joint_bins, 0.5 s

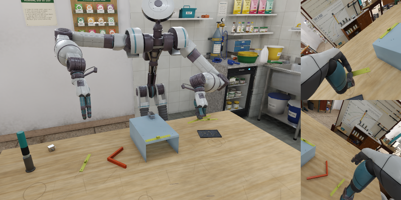R joints 38 99 -36 108 82 -39 20, 582 -605 309, 0 0 -100, 100 0 0, 119, tips 21 -13 152, 30 130 154, 6 130 154. L joints 51 36 -51 119 21 -81 49, 639 62 166, 7 -2 -100, -98 18 -7, 0, tips 24 -47 133, 27 -70 135, 9 -56 78. Torso joints 530. Base. Camera 1628 -609 752, -88 31 -37, 33 94 -1

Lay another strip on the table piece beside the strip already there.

128 128 128 128 128 128 128 255 128 128 128 128 128 128 128 128 128 143 78 114 111 97 86 155 0 128 128 128 128 128 128 128 128 128 128 128 128 128
